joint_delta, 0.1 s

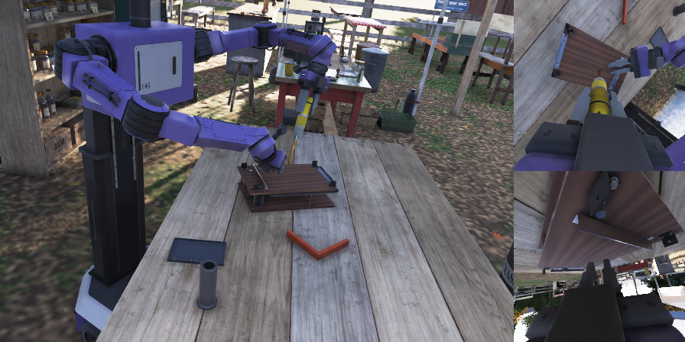R joints 76 10 79 75 -57 -39 144, 492 171 119, -3 73 -68, -100 -4 0, 17. L joints 115 67 69 98 -33 -96 28, 507 292 299, 1 -36 -93, -48 -82 31, 34. Torso joints 780. Base. Camera 1014 -883 685, -44 78 -45, 84 53 10

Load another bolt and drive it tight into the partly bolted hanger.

R550567484570502437522494 L491374502366499457510467 T501 B500500500
